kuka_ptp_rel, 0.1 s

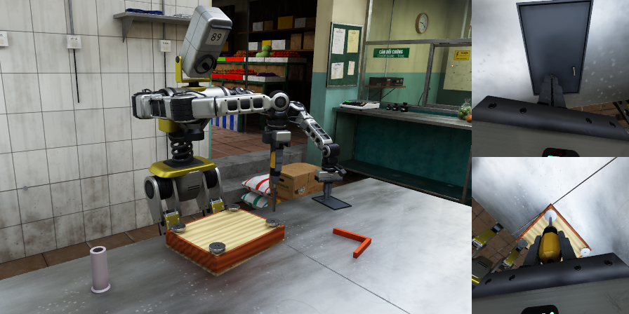R joints 94 6 -86 59 -89 96 -12, 534 -14 264, 0 0 -100, 91 -42 0, 31. L joints 56 71 -85 82 -97 62 -15, 398 463 15, 0 0 -100, -46 -89 0, 1. Torso joints 429. Base. Camera 1338 -854 587, -74 62 -25, 64 77 2

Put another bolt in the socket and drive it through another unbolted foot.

R: PTP_REL {A1 0.04, A2 0.26, A3 0.06, A4 0.73, A5 0.07, A6 0.05, A7 0.72}
R: GRIP(0.0)
L: PTP_REL {A1 0.14, A2 0.17, A3 0.05, A4 0.42, A5 -0.10, A6 0.21, A7 0.27}
L: GRIP(0.5)
